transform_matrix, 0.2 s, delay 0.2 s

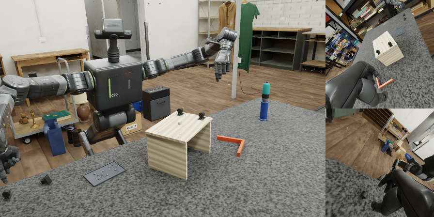R 392 -604 93, 0 0 -100, -98 21 0, 27, tips 15 18 124, 15 76 126, 6 44 75, -10 40 66, -21 39 59. L 480 367 284, -1 0 -100, -50 87 0, 22, tips 15 -21 124, 15 -72 126, 7 -44 74, -10 -40 66, -22 -39 59. Base. Camera 1332 -568 600, -77 53 -35, 58 81 -4
right matrix: -0.214 -0.977 -0.002 0.392 -0.977 0.214 0.003 -0.604 -0.003 0.003 -1.000 0.093; gripper: 0.027; thumb: 0.015 0.018 0.124; index: 0.015 0.076 0.126; middle: 0.006 0.044 0.075; ring: -0.010 0.040 0.066; little: -0.021 0.039 0.059
left matrix: -0.866 -0.500 -0.006 0.480 -0.500 0.866 -0.002 0.367 0.006 0.001 -1.000 0.284; gripper: 0.022; thumb: 0.015 -0.021 0.124; index: 0.015 -0.072 0.126; middle: 0.007 -0.044 0.074; ring: -0.010 -0.040 0.066; little: -0.022 -0.039 0.059
base: 0.000 0.000 0.000

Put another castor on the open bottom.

right matrix: -0.342 -0.940 0.000 0.389 -0.940 0.342 0.003 -0.622 -0.003 0.002 -1.000 0.067; ring: -0.010 0.040 0.065
left matrix: -0.866 -0.499 -0.004 0.479 -0.499 0.866 -0.003 0.366 0.005 0.000 -1.000 0.285; ring: -0.010 -0.041 0.066
